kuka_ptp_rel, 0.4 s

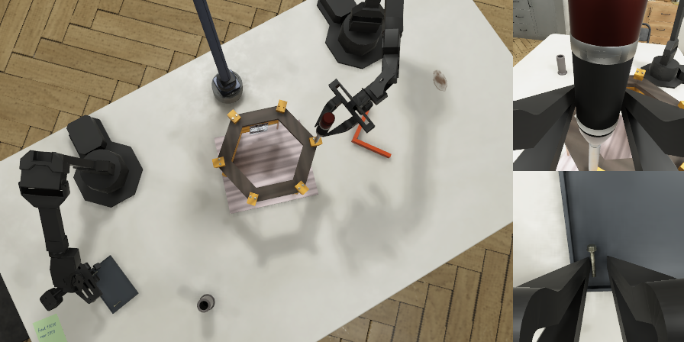R joints -34 7 124 0 48 45, 325 -651 15, 0 0 -100, 98 18 0, 12. L joints 34 -11 107 72 49 97, 332 107 343, 11 -95 -30, -99 -12 0, 30. Camera 515 -192 1414, -16 10 -98, 50 87 0

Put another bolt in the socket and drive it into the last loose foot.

R: PTP_REL {A1 0.03, A2 0.01, A3 -0.02, A4 0.02, A5 -0.05, A6 0.00}
R: GRIP(1.0)
L: PTP_REL {A1 0.18, A2 0.14, A3 -1.37, A4 -1.98, A5 0.03, A6 2.48}
L: GRIP(25.3)
